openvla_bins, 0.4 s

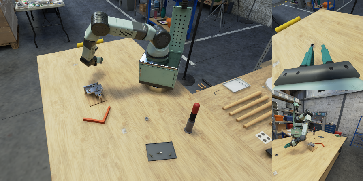R -296 -254 1410, 19 -19 96, 98 15 -16, 28. Camera 841, 1 -75 -66

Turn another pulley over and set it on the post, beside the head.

117 112 189 133 142 140 76
